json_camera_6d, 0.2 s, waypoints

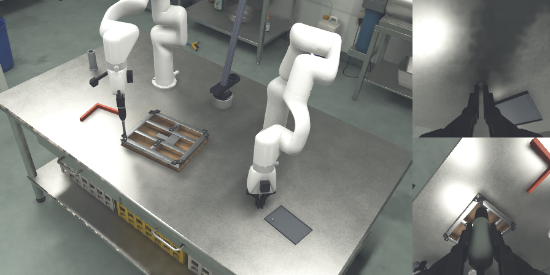R -339 -154 1665, -4 75 66, -16 -65 74, 31. L 200 237 1566, -1 87 49, 99 -4 10, 7. Camera 1989, 3 -75 -66
{"right": {"position": [-0.339, -0.154, 1.665], "rotation": [-0.987, 0.073, -0.145, -0.157, -0.653, 0.741], "gripper": 0.031}, "left": {"position": [0.200, 0.237, 1.566], "rotation": [-0.102, -0.491, 0.865, 0.995, -0.038, 0.095], "gripper": 0.007}}

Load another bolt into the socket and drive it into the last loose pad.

{"right": {"position": [-0.339, -0.148, 1.672], "rotation": [-0.987, 0.073, -0.144, -0.157, -0.649, 0.744], "gripper": 0.000}, "left": {"position": [0.200, 0.239, 1.567], "rotation": [-0.102, -0.489, 0.866, 0.995, -0.035, 0.098], "gripper": 0.009}}
